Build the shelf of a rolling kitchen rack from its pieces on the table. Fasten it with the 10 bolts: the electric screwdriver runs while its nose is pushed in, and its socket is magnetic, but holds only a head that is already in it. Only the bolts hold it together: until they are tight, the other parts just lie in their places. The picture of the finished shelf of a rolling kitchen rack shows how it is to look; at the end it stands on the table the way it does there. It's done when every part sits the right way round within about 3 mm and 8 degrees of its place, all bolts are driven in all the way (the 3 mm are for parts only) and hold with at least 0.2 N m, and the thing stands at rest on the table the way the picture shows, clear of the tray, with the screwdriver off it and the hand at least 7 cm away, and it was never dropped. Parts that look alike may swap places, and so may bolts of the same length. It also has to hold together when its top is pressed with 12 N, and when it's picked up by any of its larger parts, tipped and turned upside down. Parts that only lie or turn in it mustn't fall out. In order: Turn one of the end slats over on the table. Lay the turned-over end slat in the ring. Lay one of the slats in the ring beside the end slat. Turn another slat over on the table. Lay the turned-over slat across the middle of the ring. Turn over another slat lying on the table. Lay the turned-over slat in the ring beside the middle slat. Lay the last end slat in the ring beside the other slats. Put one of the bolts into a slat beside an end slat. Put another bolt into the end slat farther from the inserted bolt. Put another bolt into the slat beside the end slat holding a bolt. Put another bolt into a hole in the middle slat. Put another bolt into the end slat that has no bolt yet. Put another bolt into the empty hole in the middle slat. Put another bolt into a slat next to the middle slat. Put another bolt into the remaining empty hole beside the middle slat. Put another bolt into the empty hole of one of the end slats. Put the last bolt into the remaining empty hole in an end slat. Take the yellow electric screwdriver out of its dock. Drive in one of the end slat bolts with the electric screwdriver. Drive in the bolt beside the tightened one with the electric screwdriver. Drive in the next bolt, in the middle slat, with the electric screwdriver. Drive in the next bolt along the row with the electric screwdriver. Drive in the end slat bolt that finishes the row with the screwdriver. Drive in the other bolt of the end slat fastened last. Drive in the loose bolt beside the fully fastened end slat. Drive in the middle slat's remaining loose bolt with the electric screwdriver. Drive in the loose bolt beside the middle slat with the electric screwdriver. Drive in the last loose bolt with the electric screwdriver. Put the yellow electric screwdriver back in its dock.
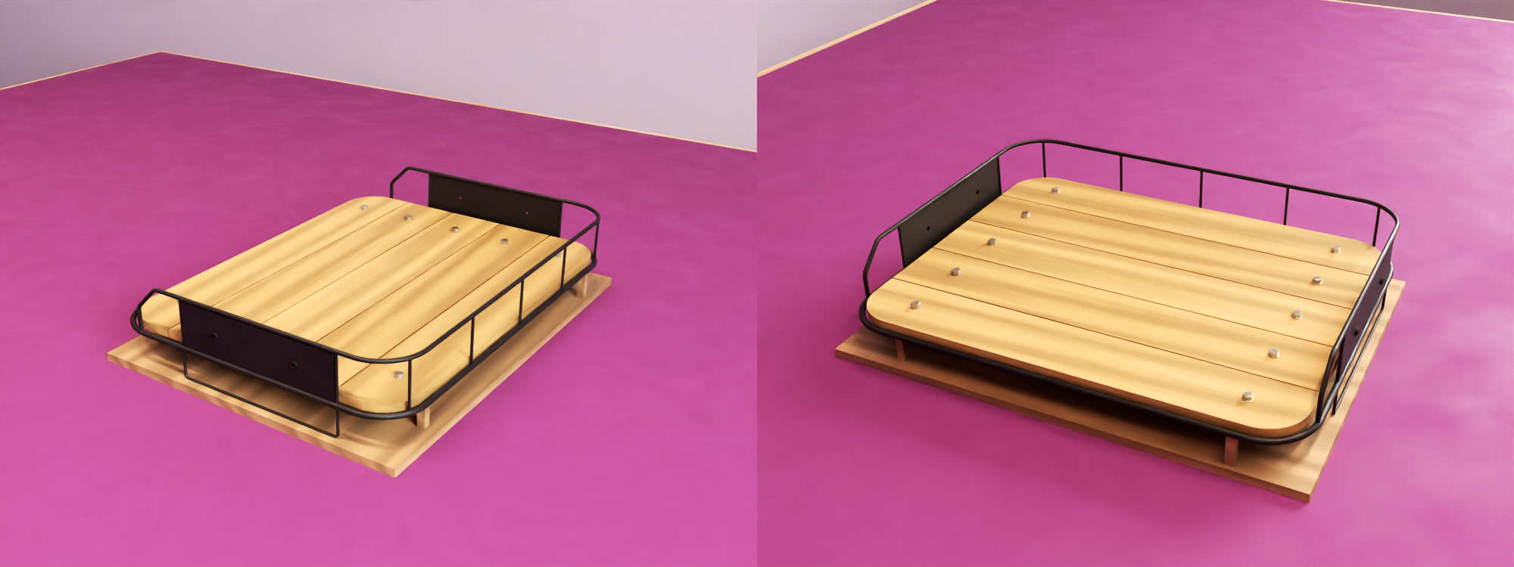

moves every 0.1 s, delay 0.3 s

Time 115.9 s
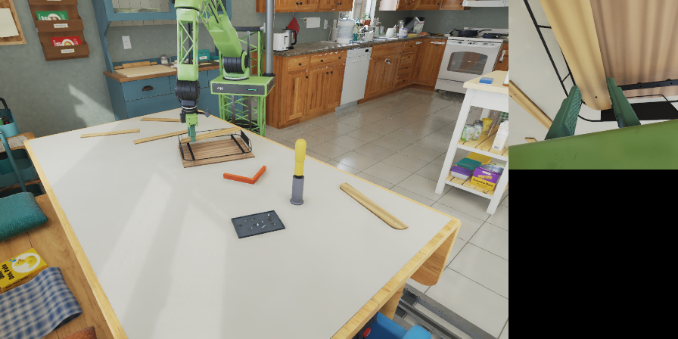C527 R427637598494599510536512408044e438464626

hold
hold
hold
hold
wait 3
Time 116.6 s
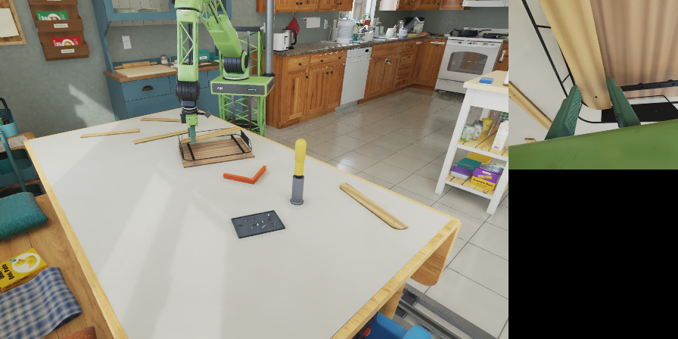C527 R427637598494599510536512407044e438464626

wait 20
R500501500
R500502500
R500503500
R500504500
R500504500
R500503500
R500502501
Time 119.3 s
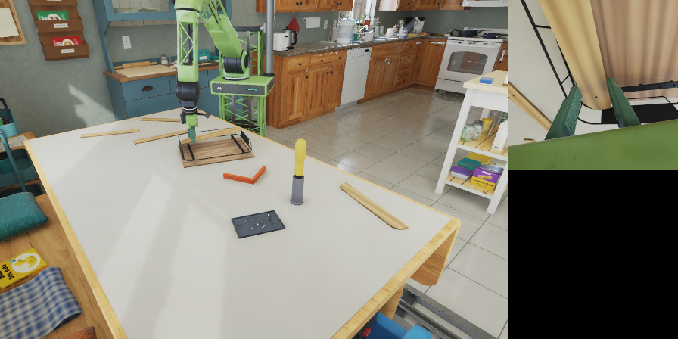C527 R427638598495599510536512408044e438464626

R500502501
R500502501
hold
hold
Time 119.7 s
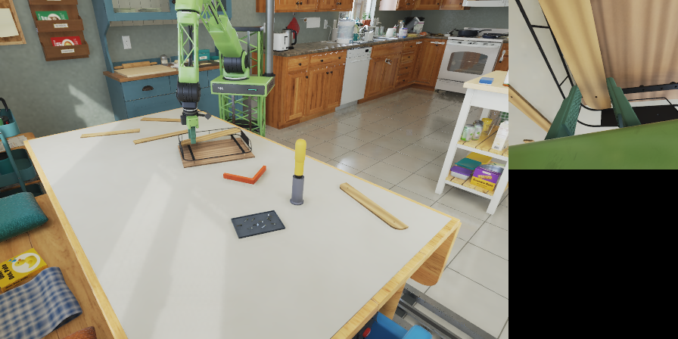C527 R427639598494599509536511407044e438465625

hold
hold
R500502501
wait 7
R500502501500500499514
R500502501500500499505
R500502501501500500500
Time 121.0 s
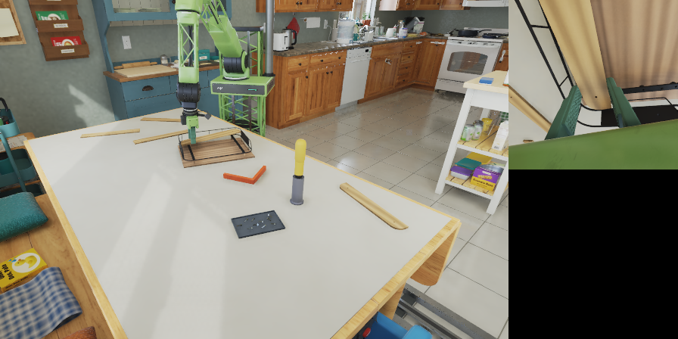C527 R427639598494599509536511407044e438465625

hold
R500499500502500500500
R500499500506500501500
R500498500509500502500
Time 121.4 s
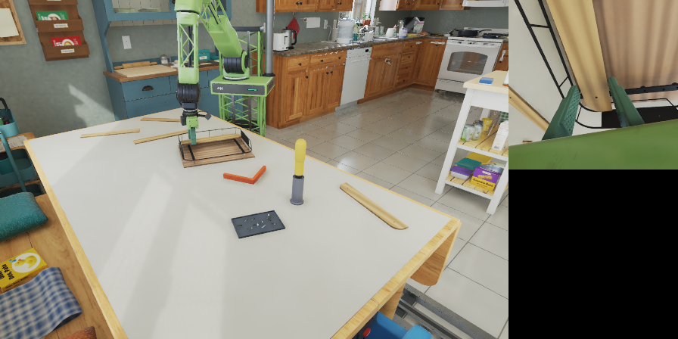C527 R427640598494599510536511408049e438466625

R500497500512500503500
R499496500512500504500
R500498500511500504500
R500499501508500503490
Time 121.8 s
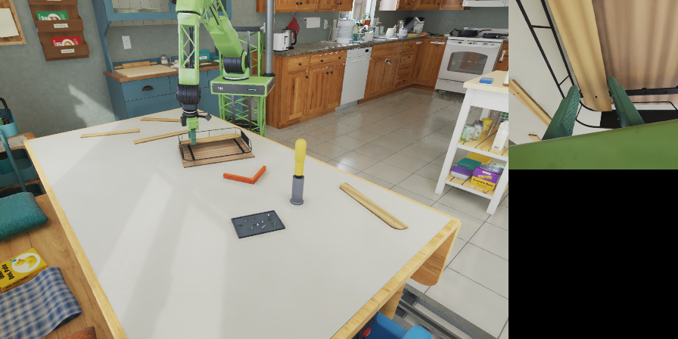C527 R426639598492598519536521409049e439467623

R500501501503501501500
R500501502501502500489
R499502503500503500500
R499503503500503500500
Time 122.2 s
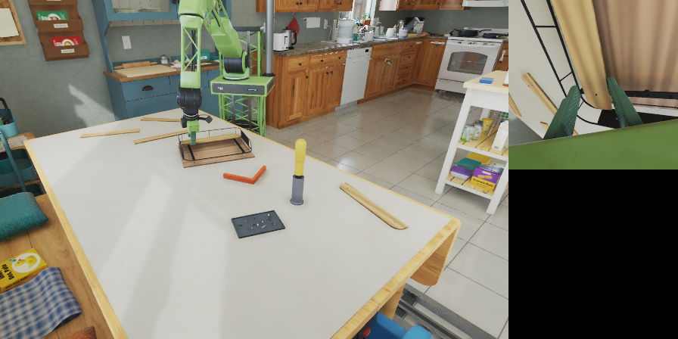C527 R426638598487594533534535413040e442471620

R499502503500502500500
R500501502500502500500
R500500502
R500500501500501500503
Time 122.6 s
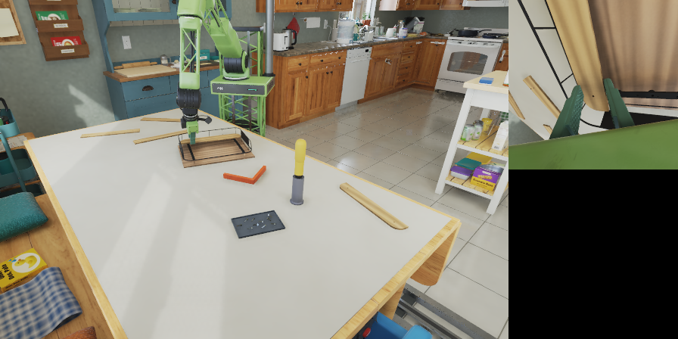C527 R426639600488594533531535412036e441472619

R500500500500500500503
R500500500500500500503
R500500500500500500495
hold
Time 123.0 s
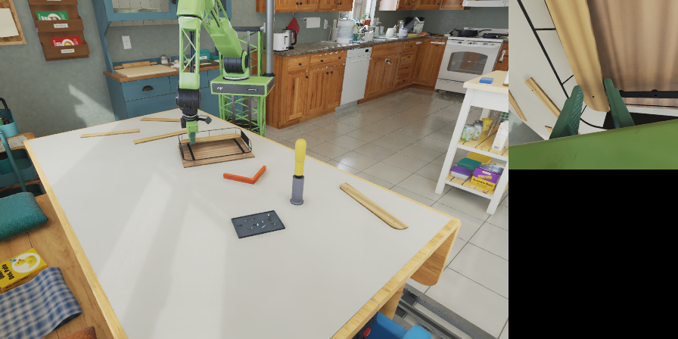C527 R426639600489594533529535411040e441472620

hold
hold
hold
hold
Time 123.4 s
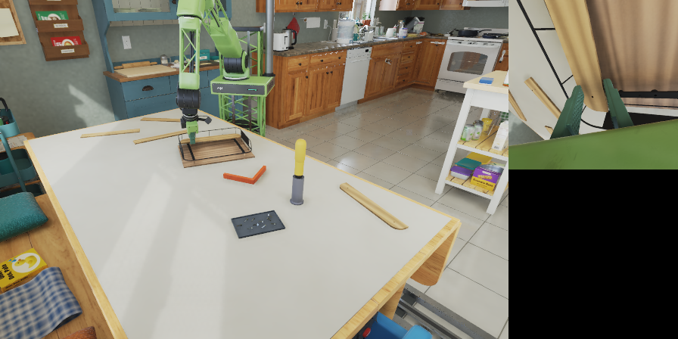C527 R426639600489594533529535411034e441472620

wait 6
R501500499
R501500498
R501500496
R501500495
R501498496
R501493496
R501484494
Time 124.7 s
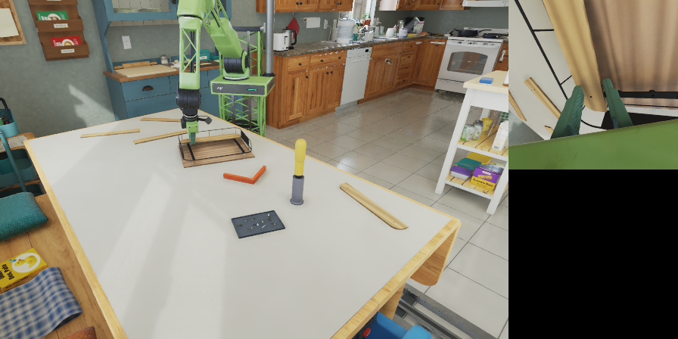C527 R426639599489594533529535411034e441472619

R502476492500500500508
R503468492497500499500
R503464493494500498511
R501464497490500497500
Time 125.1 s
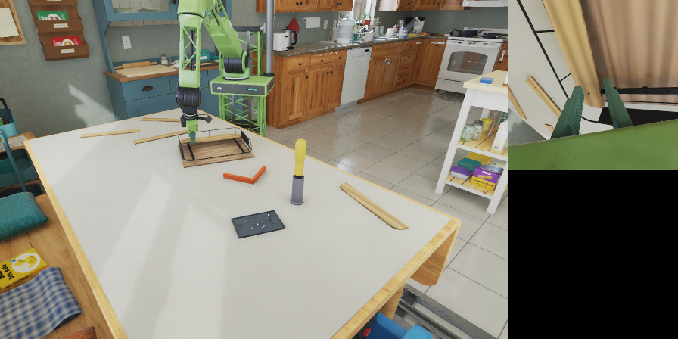C527 R427634596489594533529535411034e443468622

R500467499486500496506
R500468502484500496500
R500469502484500496500
R500475501487500496500
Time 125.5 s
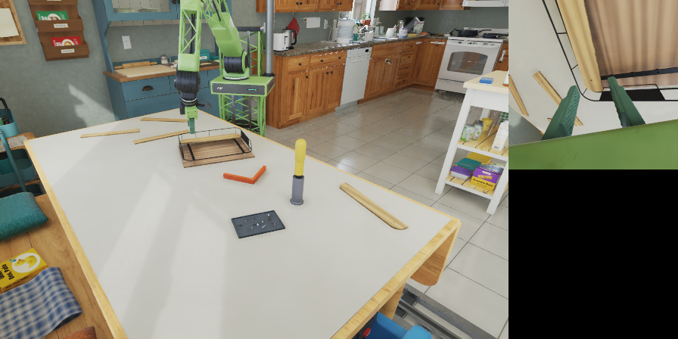C527 R428621594491596525530526408049e444457630

R499483500491500497500
R499492500
R500498500
R500500500500500500500
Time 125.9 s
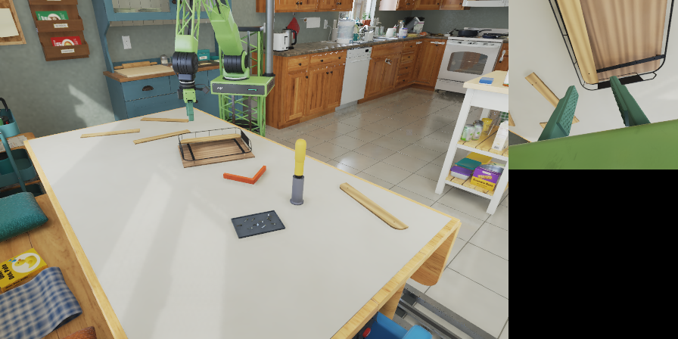C527 R428607595498600501531502405055e442441647

hold
hold
hold
hold
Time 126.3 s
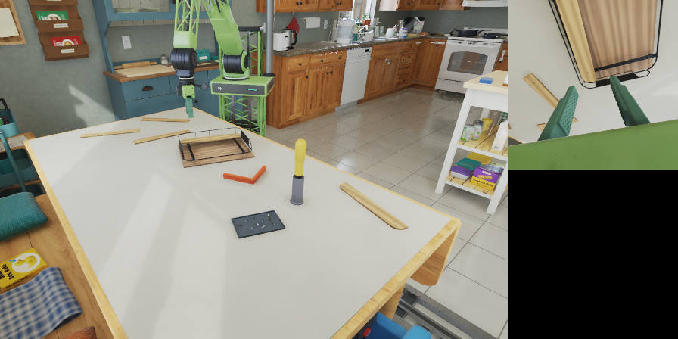C527 R428606595499600499531500405055e442440647

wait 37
B496495500
B489485500
B479472499
B471463499
B468458499
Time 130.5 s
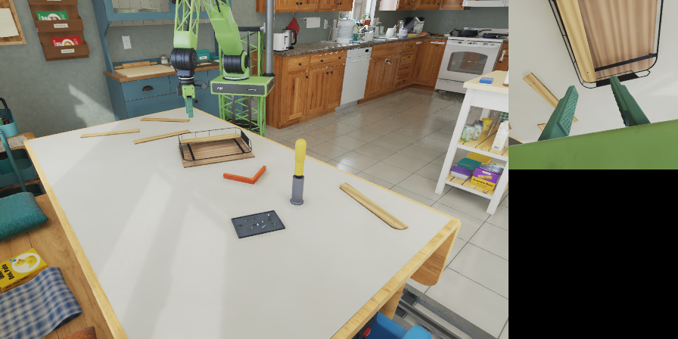C527 R427606596499600499531500405055e440440650

B469459499
B474466499
B483477500
B492490500
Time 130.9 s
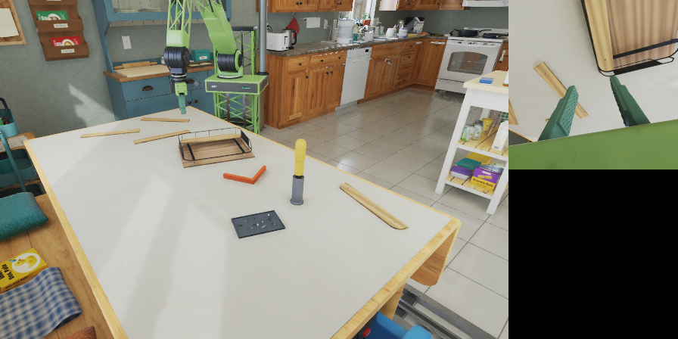C527 R415606610499600499531500405055e429440662

hold
hold
hold
hold
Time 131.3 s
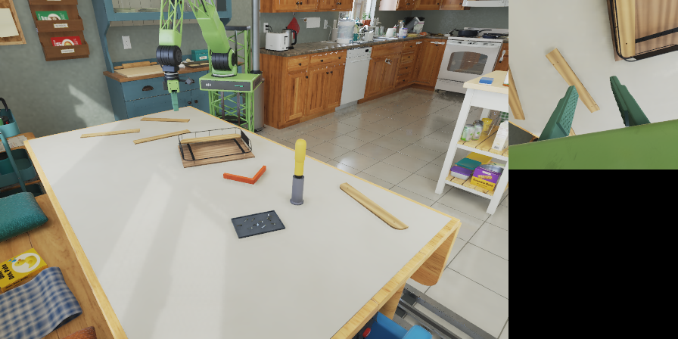C527 R406606620499600499531500405055e420440673

hold
hold
hold
hold
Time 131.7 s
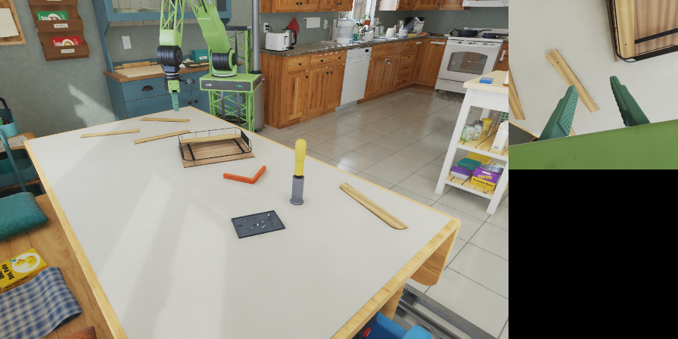C527 R406606620499600499531500405055e421440673

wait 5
R501500500500501500500
R503501500500504500500
R505502499500508500500
R509504498500513500500
R512504498500517500500
R513504499500518500500
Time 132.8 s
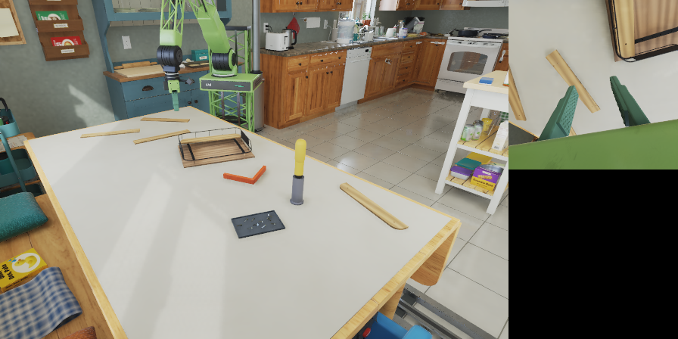C527 R407606620499600499528500404055e421440672

R512504499500518500500
R512505498500518500500
R513505498500518500500
R513504498500518500500
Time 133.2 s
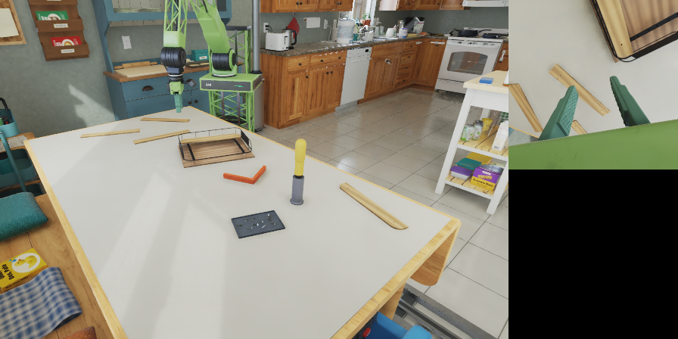C527 R411608619499600499506500400055e424441671

R513504498500518500491
R513505497500518500500
R513505497500518500466
R512504498499518500500
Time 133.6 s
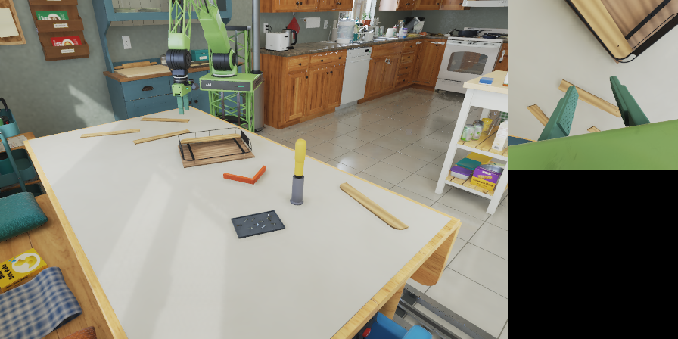C527 R417610618498600500475499403055e428443668

R512504499499518500475
R513504498500518500500
R513504498500518500500
R512504498500518500500
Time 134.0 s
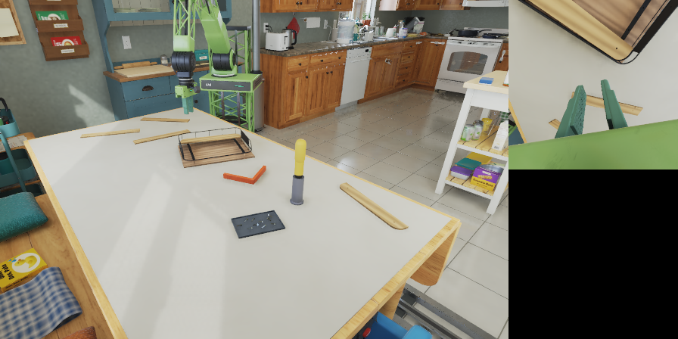C527 R422612617498600500452499412020e431443667

R512505498500518500500
R513506498500518500500
R513505499500518500500
R512504498500518499500
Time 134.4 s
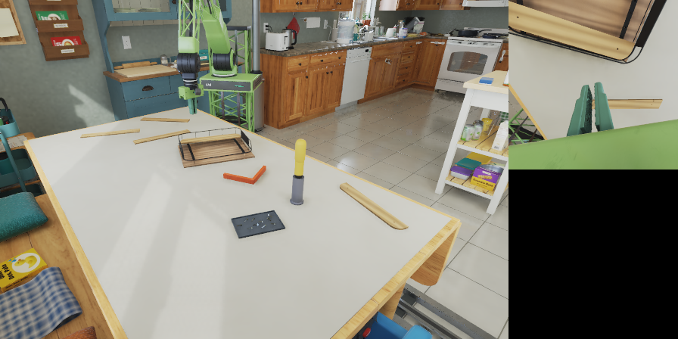C527 R428614617498600500430498429008e435445665

R512504498500518499500
R513504498500518500500
R513504498500518500500
R513504497500519500500
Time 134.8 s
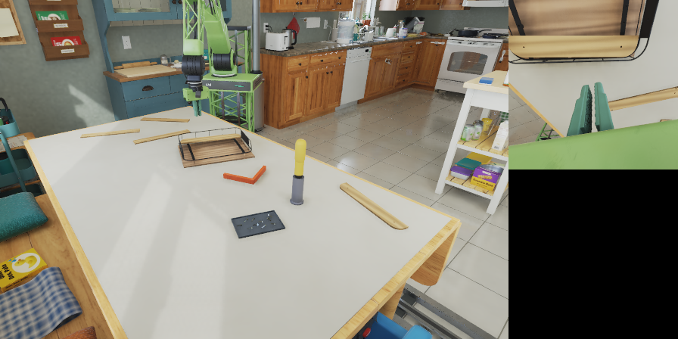C527 R433616616498600500413499451008e438446663

R512504498500519500500
R513504498500518500500
R512505499500518500500
R513505499500518500500
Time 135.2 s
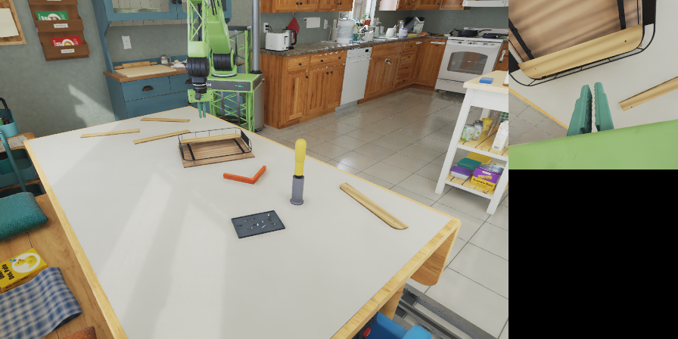C527 R438618615499600500403499477008e442448661

R514504499500518500500
R514504498500518500500
R513504498500518500500
R512504498500518500500
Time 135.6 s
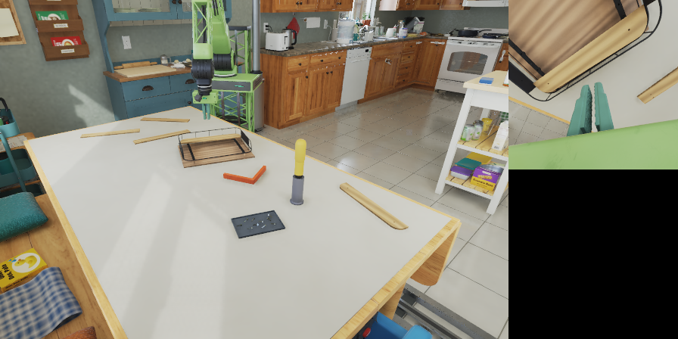C527 R445620614499600501400499508008e447449659

R512504499499518500500
R512505499499518500500
R512505498500518500500
R513505497500518500500
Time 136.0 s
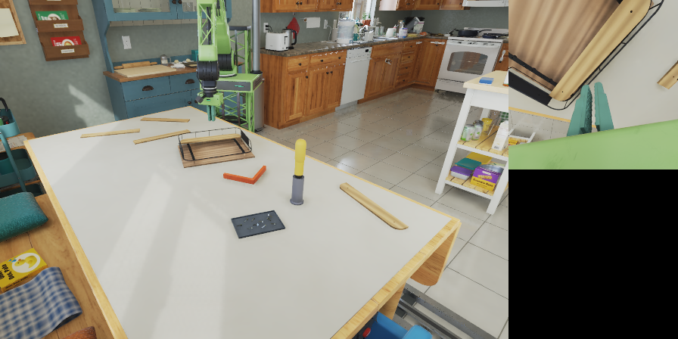C527 R450621614499600501405499532008e450451658

R513505497500518500500
R512504498500518500500
R512504498500518499500
R513504499500518499500
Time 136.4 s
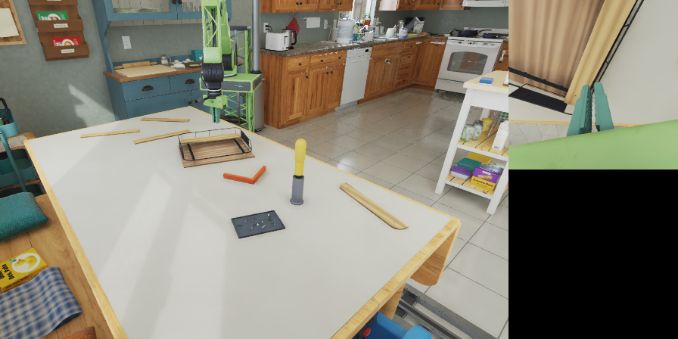C527 R455623613499600500417499556008e455452657

R513505499500518500500
R513504499500518500500
R512504499500518500500
R511505498500517500500
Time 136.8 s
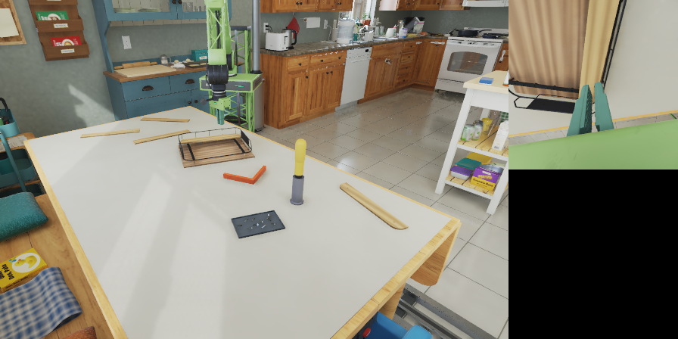C527 R461625612500600501436499577008e458454655

R510509498500515500500
R507514499500510500500
R504516499500506500500
R502514499
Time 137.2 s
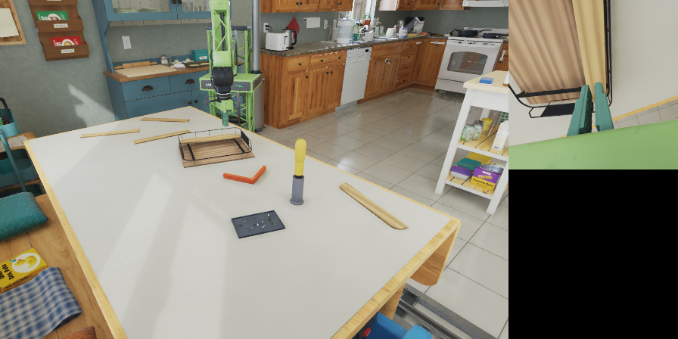C527 R466627612500600501459499591008e462456654

R501509499
R500505499
hold
R500500500
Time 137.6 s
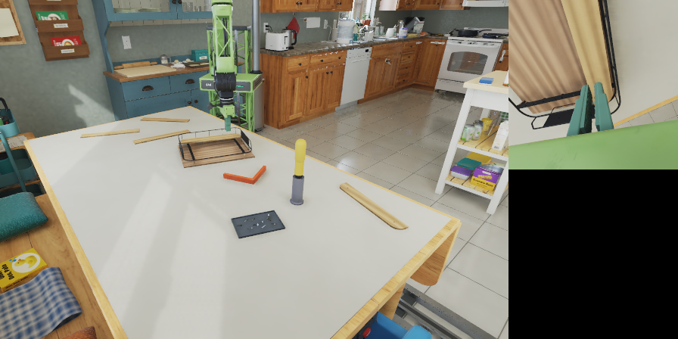C527 R468633612500600501469499595008e465461650

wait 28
R500503500
R501506500
R501509500
R501511500
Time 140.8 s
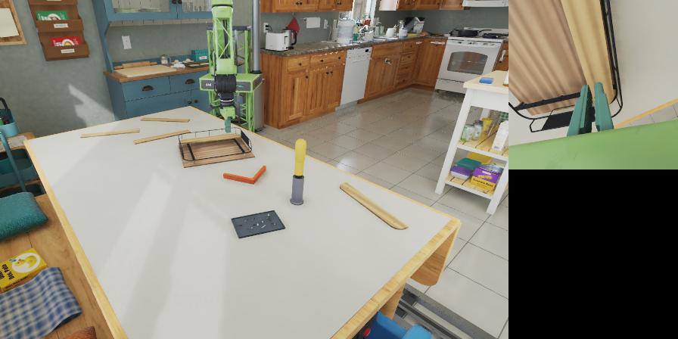C527 R468635611500600501469499595008e465462649

R501511500
R500509500
R500506500
R500504500
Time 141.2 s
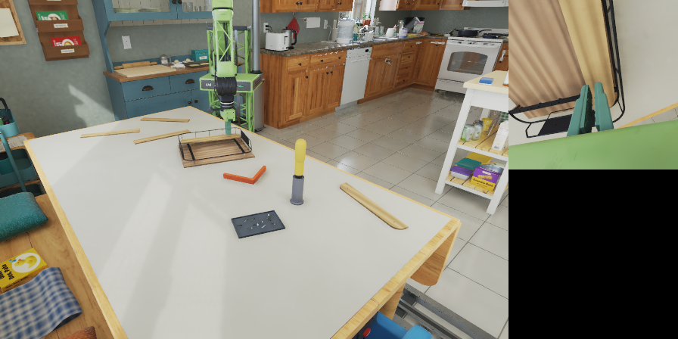C527 R469639611500600501469499595008e465465646

R500502501
R499501501
R498501501
R498502502
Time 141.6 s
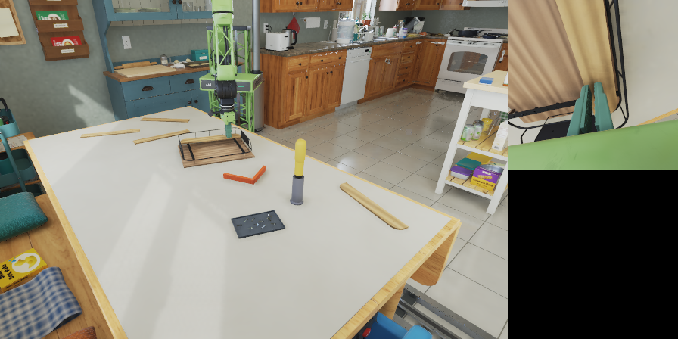C527 R469641611500600501469499595007e465467645

hold
R498501502
hold
R498501501
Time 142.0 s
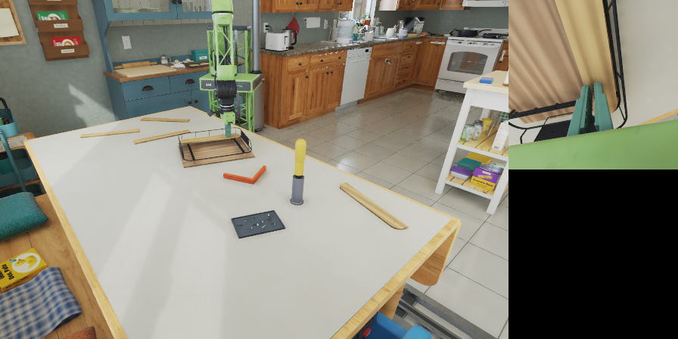C527 R468641612500600501469499595006e465467645

R499500501
R499500501
R499500501
R498500502
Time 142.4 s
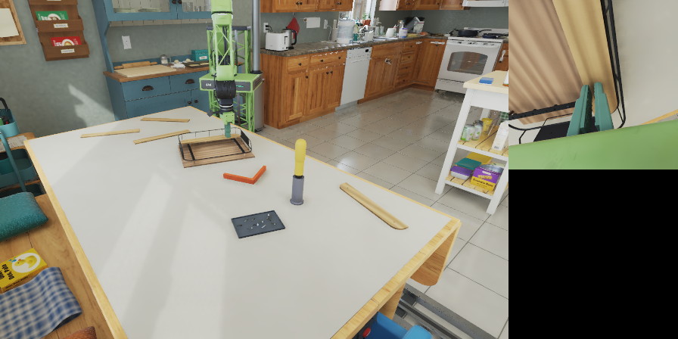C527 R468641612500600501469499595007e465467645

R498500502
R498500501
R499500501
hold
